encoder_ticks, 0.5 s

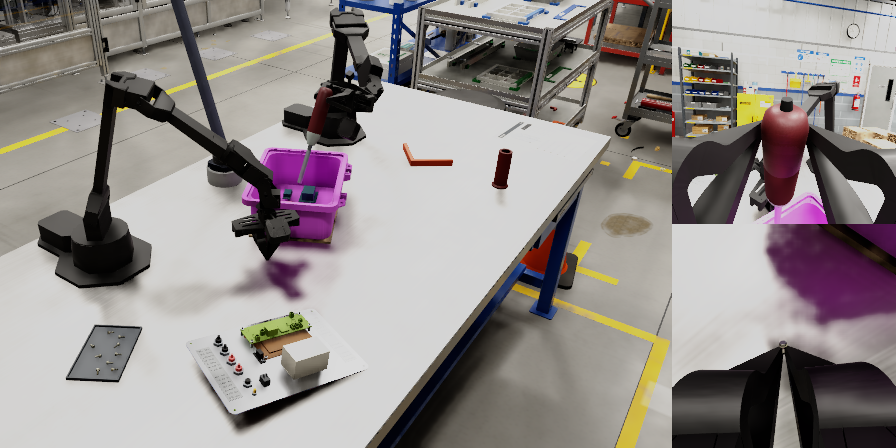R joints 37 15 113 0 51 70, 357 -246 12, 1 0 -100, 55 84 1, 2. L joints 43 18 90 115 58 61, 357 -29 334, -9 -98 17, -100 9 0, 35. Camera 1162 -1195 852, -47 72 -52, 83 56 3
2471,2219,3339,2044,2628,2849,2,2543,2253,3077,3351,2710,2745,35

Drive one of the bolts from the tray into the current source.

2457,2203,3335,2078,2648,2842,0,2565,2295,2995,3346,2675,2765,25
